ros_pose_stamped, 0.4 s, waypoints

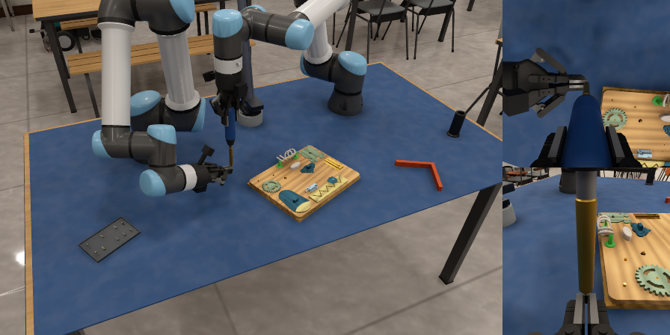R 362 -241 84, -32 88 -35, 94 34 0, 2. L 355 -219 278, 0 0 -100, -41 91 0, 32. Camera 1337 -579 925, -71 31 -63, 40 92 1
right_pose: {position: {x: 0.3623, y: -0.2415, z: 0.0841}, orientation: {x: -0.470, y: -0.674, z: -0.328, w: 0.466}}
right_gripper: {position: 0.0020}
left_pose: {position: {x: 0.3552, y: -0.2190, z: 0.2784}, orientation: {x: 0.208, y: -0.978, z: -0.001, w: 0.000}}
left_gripper: {position: 0.0319}

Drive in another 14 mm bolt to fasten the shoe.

right_pose: {position: {x: 0.3623, y: -0.2415, z: 0.0841}, orientation: {x: -0.471, y: -0.673, z: -0.328, w: 0.467}}
right_gripper: {position: 0.0000}
left_pose: {position: {x: 0.3566, y: -0.2185, z: 0.2765}, orientation: {x: 0.217, y: -0.976, z: -0.003, w: 0.003}}
left_gripper: {position: 0.0000}
